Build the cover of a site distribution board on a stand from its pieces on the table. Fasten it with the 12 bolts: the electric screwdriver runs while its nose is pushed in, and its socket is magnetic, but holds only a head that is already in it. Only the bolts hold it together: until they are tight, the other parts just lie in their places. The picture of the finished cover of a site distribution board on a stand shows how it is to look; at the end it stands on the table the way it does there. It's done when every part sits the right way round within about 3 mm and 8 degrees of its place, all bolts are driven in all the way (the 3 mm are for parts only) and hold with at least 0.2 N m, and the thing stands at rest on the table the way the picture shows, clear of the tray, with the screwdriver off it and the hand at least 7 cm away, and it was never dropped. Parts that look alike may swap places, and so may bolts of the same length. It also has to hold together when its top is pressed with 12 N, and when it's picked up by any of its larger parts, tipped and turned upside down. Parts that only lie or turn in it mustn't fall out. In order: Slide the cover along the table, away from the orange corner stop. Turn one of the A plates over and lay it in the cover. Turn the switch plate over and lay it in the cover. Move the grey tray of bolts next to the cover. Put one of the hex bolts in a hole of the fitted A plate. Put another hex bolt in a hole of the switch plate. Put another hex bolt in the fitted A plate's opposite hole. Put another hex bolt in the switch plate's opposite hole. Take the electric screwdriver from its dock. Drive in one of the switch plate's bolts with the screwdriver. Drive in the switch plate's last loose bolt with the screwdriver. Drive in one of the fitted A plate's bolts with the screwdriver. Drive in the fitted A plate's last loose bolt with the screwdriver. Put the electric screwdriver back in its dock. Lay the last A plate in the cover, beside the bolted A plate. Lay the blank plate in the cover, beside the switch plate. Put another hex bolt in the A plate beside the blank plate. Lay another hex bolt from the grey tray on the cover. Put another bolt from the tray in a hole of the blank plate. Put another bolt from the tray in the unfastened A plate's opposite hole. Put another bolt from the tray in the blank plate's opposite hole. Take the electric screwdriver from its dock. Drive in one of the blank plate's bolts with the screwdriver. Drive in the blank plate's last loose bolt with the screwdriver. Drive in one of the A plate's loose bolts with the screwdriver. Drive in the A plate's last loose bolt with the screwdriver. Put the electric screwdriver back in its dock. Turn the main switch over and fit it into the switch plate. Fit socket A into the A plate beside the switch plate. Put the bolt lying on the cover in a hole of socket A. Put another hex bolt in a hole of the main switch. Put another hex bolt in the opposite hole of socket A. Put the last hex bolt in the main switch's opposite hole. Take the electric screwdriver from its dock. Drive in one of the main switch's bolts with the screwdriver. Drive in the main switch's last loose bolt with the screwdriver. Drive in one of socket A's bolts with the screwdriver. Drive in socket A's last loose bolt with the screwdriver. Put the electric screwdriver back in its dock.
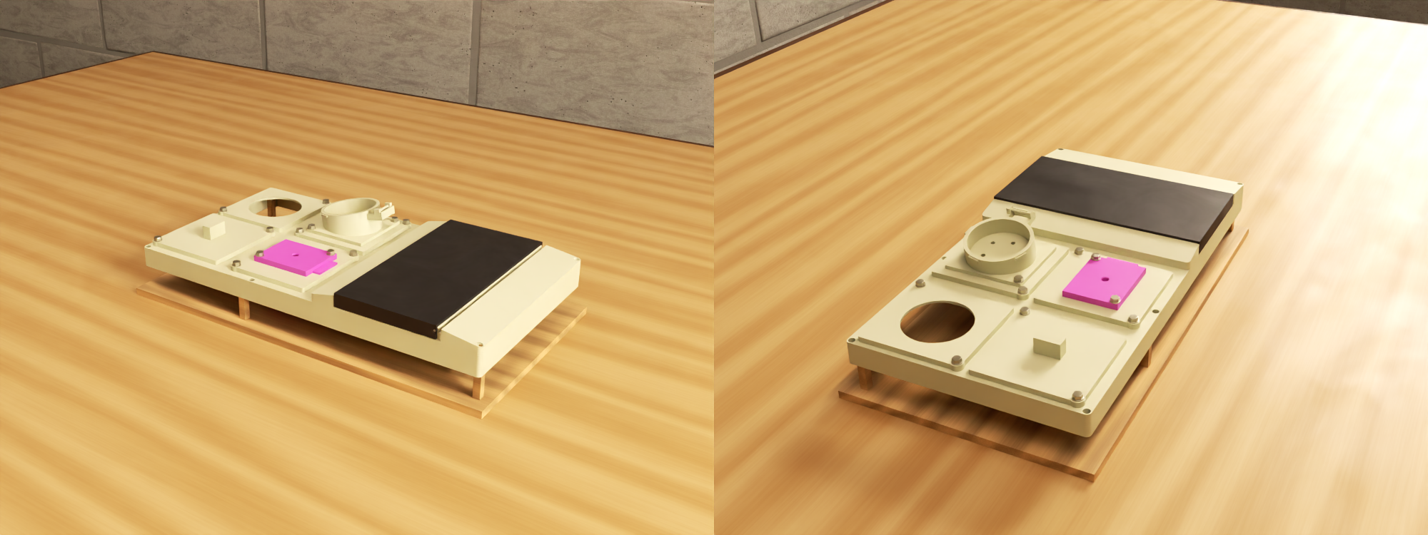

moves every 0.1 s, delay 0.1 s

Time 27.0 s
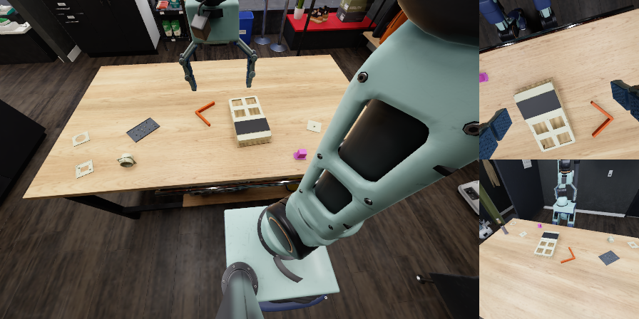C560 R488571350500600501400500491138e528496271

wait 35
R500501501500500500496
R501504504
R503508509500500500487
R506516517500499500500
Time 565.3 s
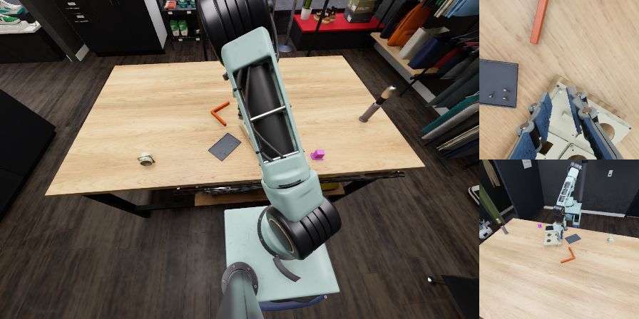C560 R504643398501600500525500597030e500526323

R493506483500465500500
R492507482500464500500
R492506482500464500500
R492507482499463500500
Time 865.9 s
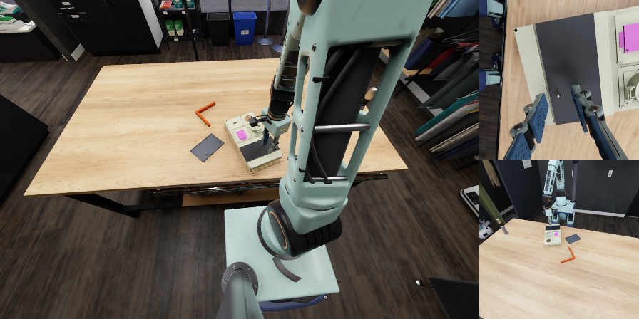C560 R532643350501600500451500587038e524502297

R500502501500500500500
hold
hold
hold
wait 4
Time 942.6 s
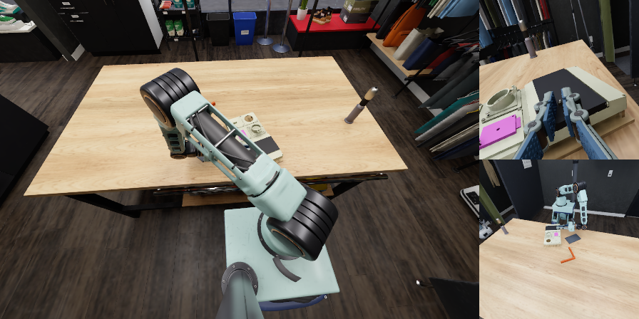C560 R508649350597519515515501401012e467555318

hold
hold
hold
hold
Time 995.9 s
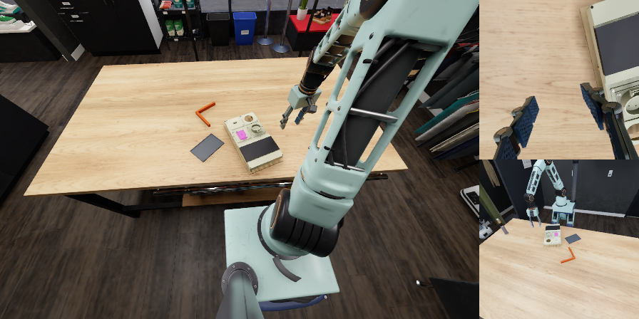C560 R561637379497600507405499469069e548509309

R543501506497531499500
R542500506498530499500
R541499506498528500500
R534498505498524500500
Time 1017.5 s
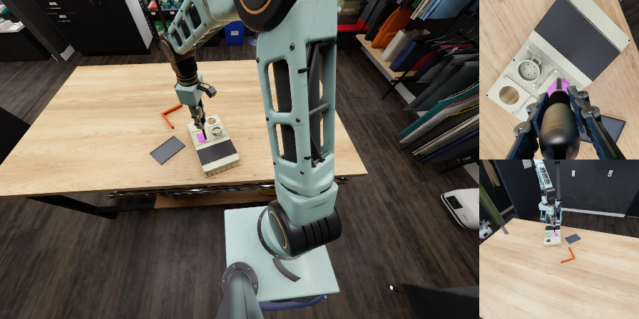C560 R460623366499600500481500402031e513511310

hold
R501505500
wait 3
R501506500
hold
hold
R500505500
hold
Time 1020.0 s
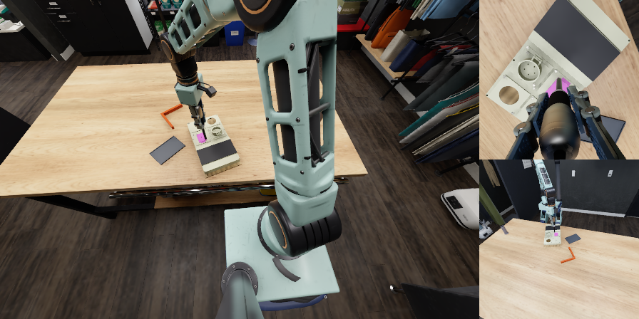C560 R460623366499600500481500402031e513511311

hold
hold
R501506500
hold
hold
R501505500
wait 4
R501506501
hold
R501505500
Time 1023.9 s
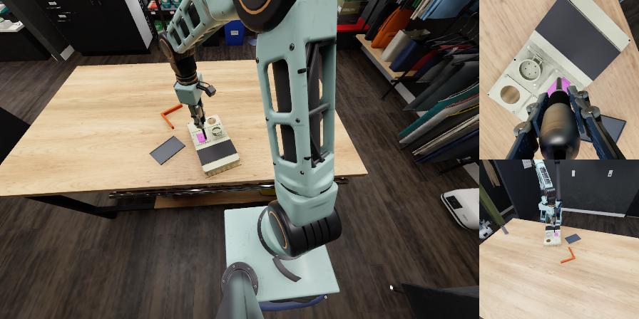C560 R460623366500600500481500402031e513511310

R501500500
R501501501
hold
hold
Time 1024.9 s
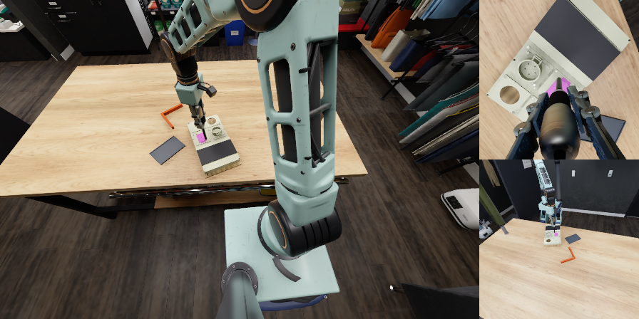C560 R461623366499600500481500402031e513511310

R500504500
R500504500
R500504500
R501504500
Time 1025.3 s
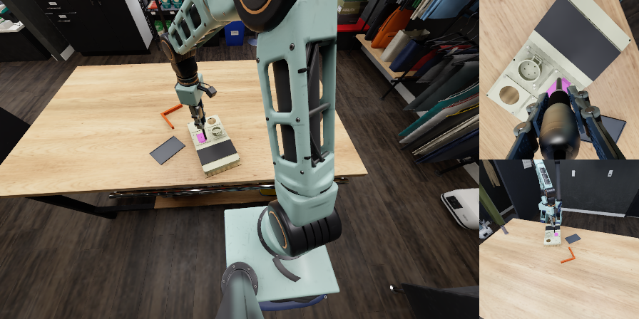C560 R460624366499600500481500402031e513511310

R502504499
R502504500
R501505501
hold
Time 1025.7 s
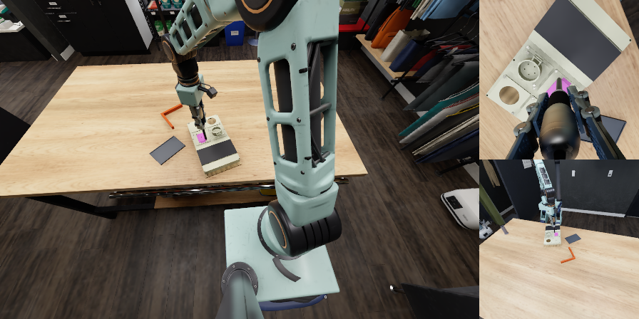C560 R461624367499600500481500402031e514511310

hold
R500504500
hold
R500505500
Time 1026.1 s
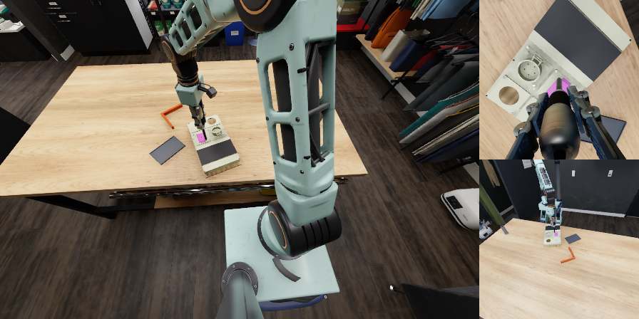C560 R460624367499600500481500402031e513511311

hold
hold
R501505500
hold
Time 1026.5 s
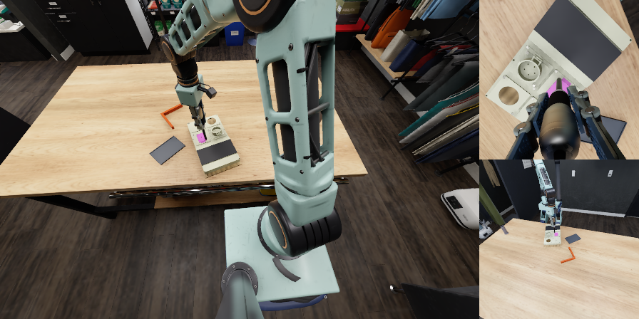C560 R460624367499600500481500402031e513511311

hold
hold
hold
R501505500
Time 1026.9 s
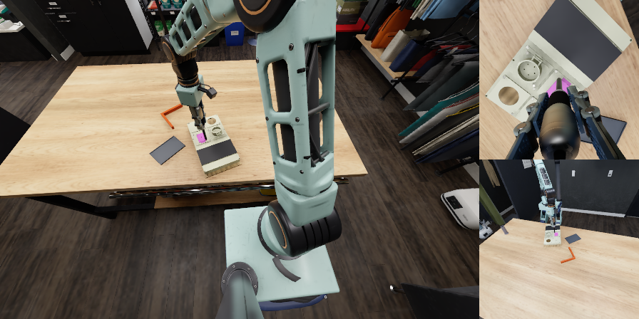C560 R460625367499600500481500402031e513511311

hold
hold
hold
hold
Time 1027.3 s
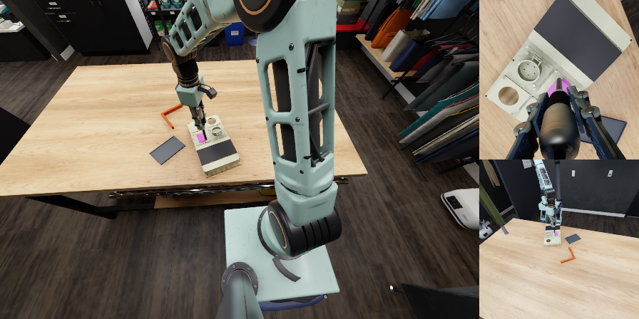C560 R460625367499600500481500402031e513511311

R501505500
hold
hold
hold
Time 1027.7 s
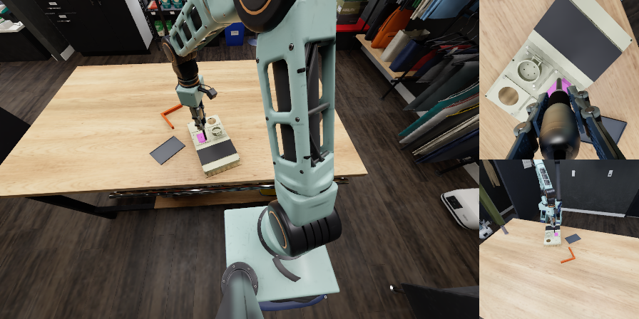C560 R460625367499600500481500402031e513511311

R500505500
hold
hold
hold
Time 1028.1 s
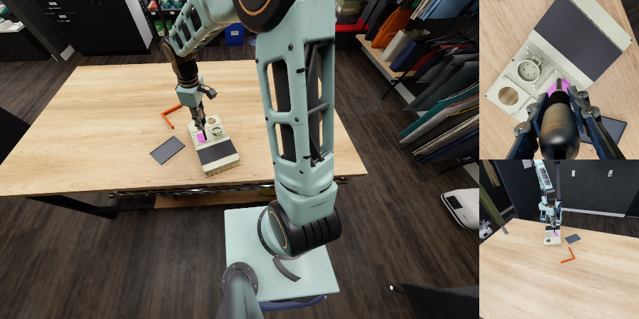C560 R460625366499600500481500402031e513511311

hold
hold
hold
hold
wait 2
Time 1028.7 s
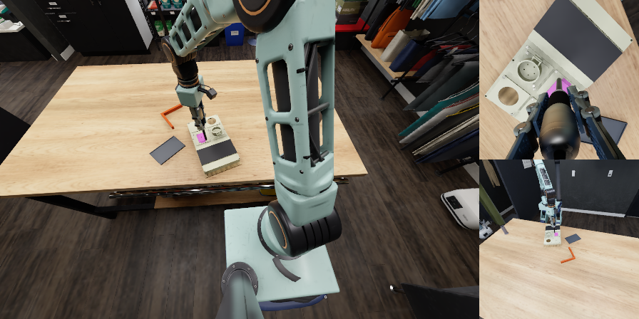C560 R460625367499600500481500402031e513511311

hold
R501502500
R500499500
R497499500501500495500
R492500500501500490500
R488502499501500487500
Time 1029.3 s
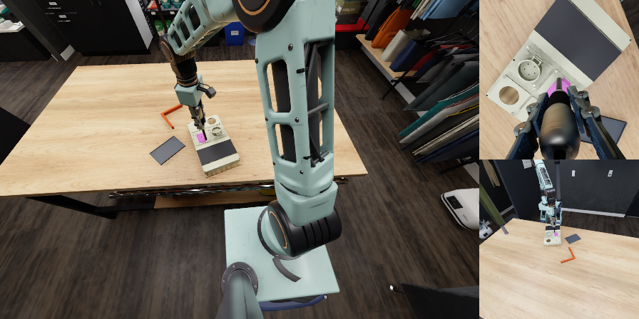C560 R460624366502600500481501402031e512511311

R487504498502500485500
R486504498502500484500
R485505499502500484500
R486506499501500485500
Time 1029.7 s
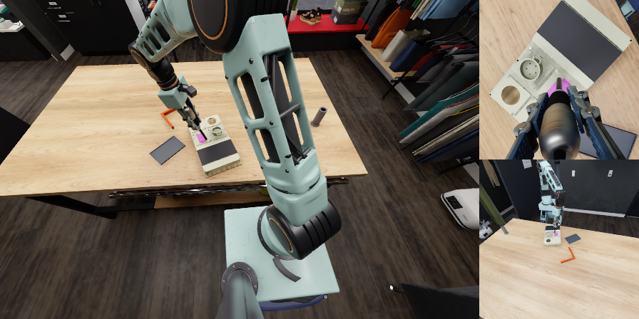C560 R455625366520598502482506402031e498518313

R488506499502500487500
R492503499502500492500
R497500500
R498495501500500500500
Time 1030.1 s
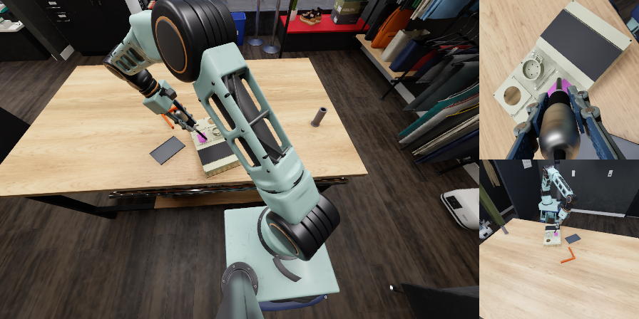C560 R449627365542591504484512402031e485529315

R497492501
R496492500500500501500
R498494501500500503500
R501494505499500508500
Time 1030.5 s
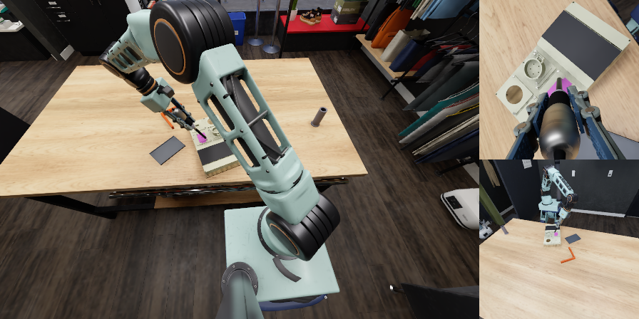C560 R448624365542591504483512402031e485529315

R502493509499500514500
R503491512499500519500
R503490513498500521500
R502493512498500519500
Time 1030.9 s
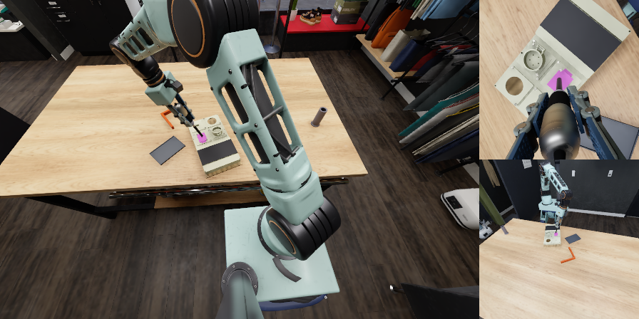C560 R448622369524597503482508402031e495522315

R502496510498500516500
R501500505499500510500
R500502502500500504500
R499502500
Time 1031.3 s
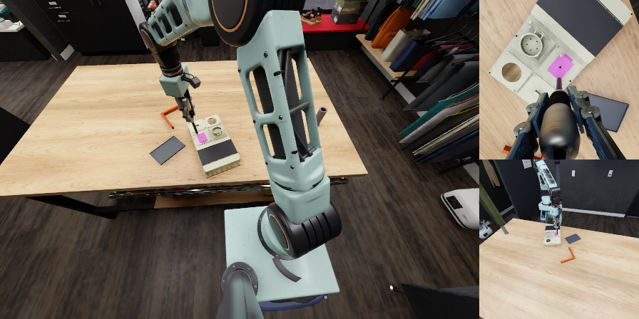C560 R449620373500600500481500402031e506517316

hold
hold
hold
hold
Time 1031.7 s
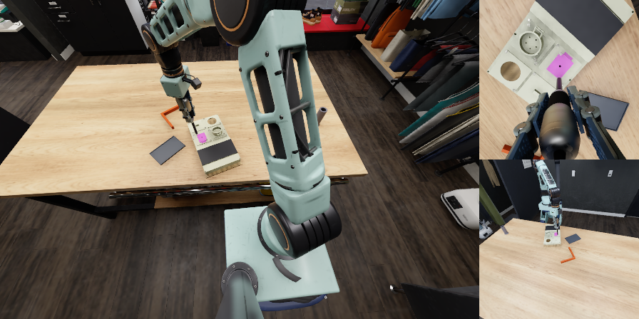C560 R449621373500600500481500402031e507517316

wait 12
R500500499
R501503499
R501505500
R501505500
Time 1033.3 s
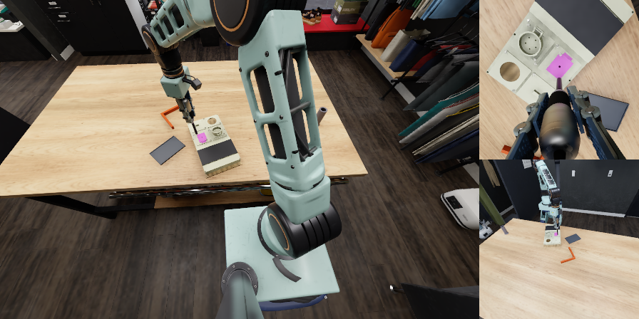C560 R449622373500600500481500402031e507517316

R501505500
R500506500
R500505500
hold
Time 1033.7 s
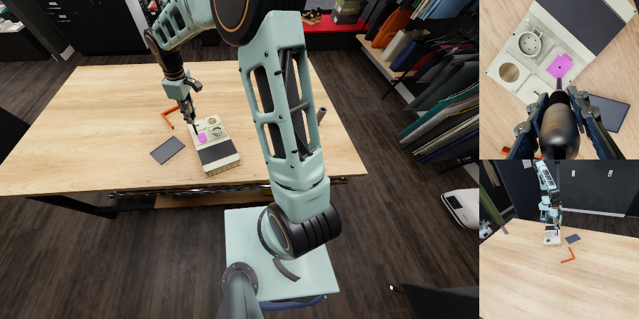C560 R449623373500600501481501402031e506517317

R501503500
R501504501
R500505501
R500505500
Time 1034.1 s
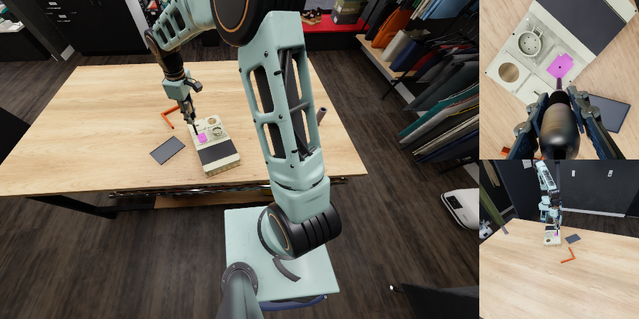C560 R449624373500600501481500402031e506517317

hold
R500504499
hold
R501505499
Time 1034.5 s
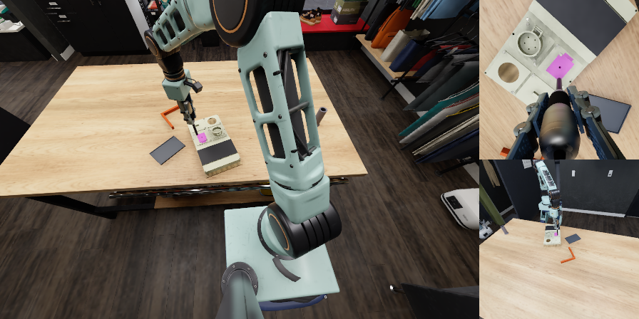C560 R449624373500600501481501402031e506518317

hold
R502505500
R501505501
hold
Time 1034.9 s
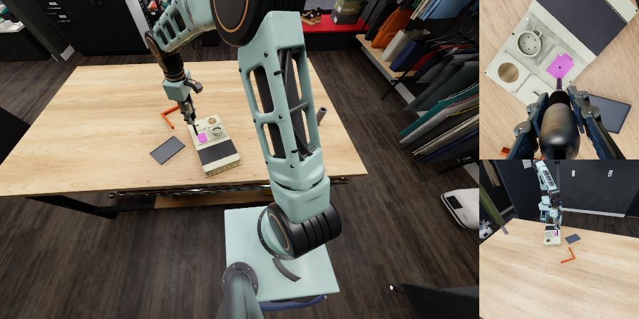C560 R449624373499600501481501402031e506517317

R500505501
R500505500
R500505500
hold
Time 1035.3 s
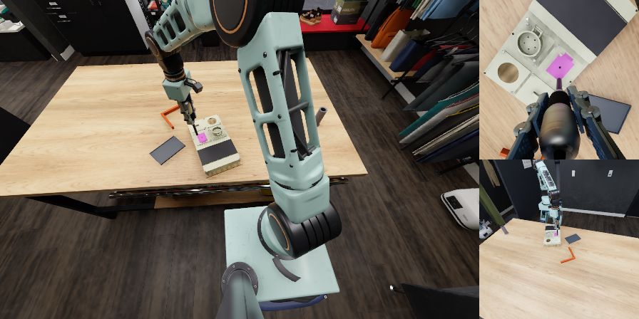C560 R449624373500600500481500402031e506518317

R501505499
hold
R501505500
hold
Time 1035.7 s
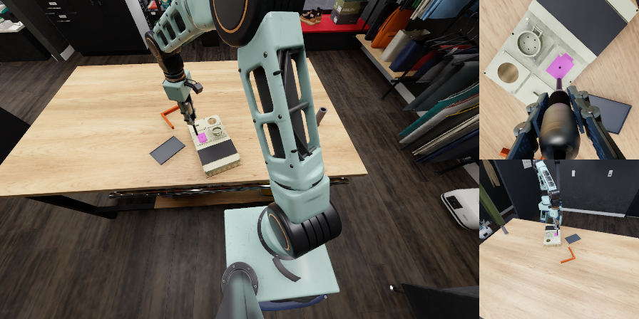C560 R449624373500600501481501402031e506518317

hold
hold
R500505500
hold
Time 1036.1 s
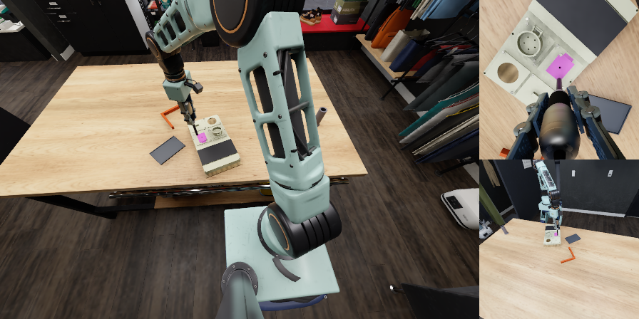C560 R449625373500600501481501402031e506518317

R501506500
R501505500
hold
R500505500
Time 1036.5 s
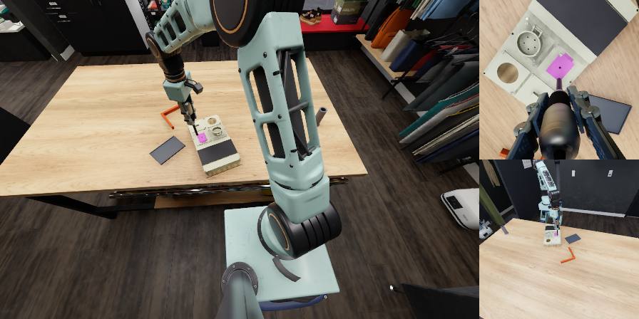C560 R449625373500600501481500402031e506518317

hold
R501506500
hold
hold
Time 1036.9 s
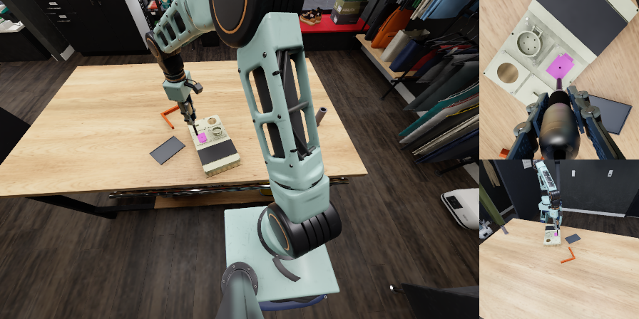C560 R449625373500600501481500402031e506518317

hold
hold
hold
hold
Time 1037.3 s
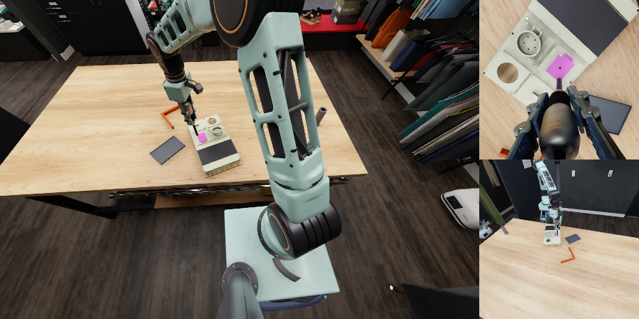C560 R449625373499600501481500402031e506518317

hold
R500506500
hold
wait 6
Re496500498
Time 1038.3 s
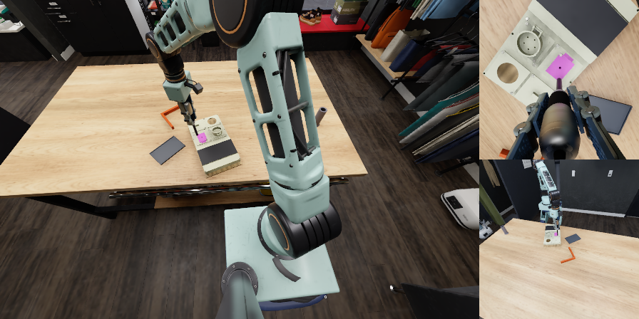C560 R449625373500600501481500402031e506518317

hold
hold
R501505500
R501502500
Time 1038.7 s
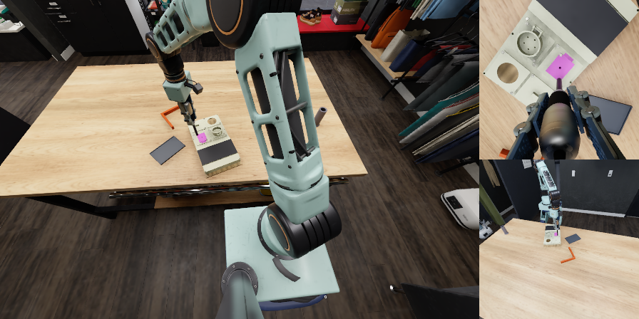C560 R449625373500600501481501402031e505518317

R502499500499500501500
R506500501499500505500
R511502501499500510500
R514503501499500514500
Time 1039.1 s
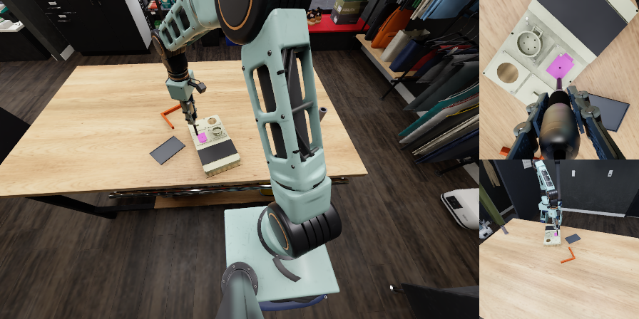C560 R451624373494600500481499402031e508516316

R515505501498500515500
R514506501498500514500
R513506501498500514500
R513507501499500513500
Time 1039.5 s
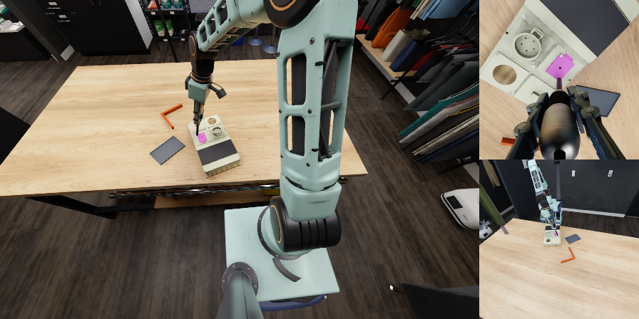C560 R457625374470595497482492402031e522513316

R511506500499500511500
R506502500499500506500
R502498500
R502495499
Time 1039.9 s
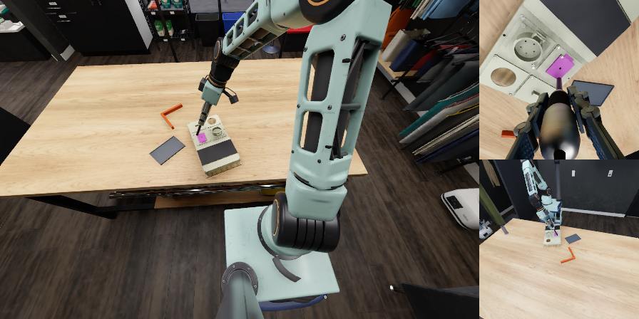C560 R461626374457590496484488402031e534514318

R504492499
R504490500500502500500
R503488501500507498500
R505481500500515496500
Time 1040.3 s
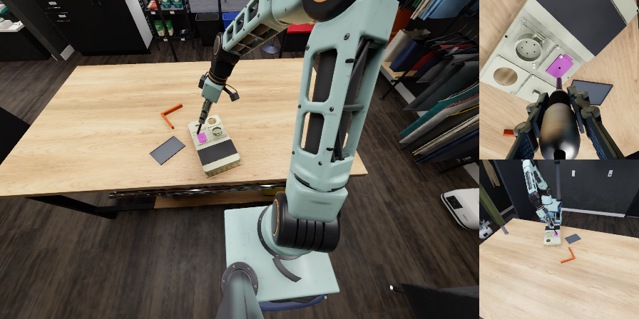C560 R463623374458591497481488402031e534512316

R508475500499522494500
R511477500499527493500
R512482501498529493500
R511490501497529493500
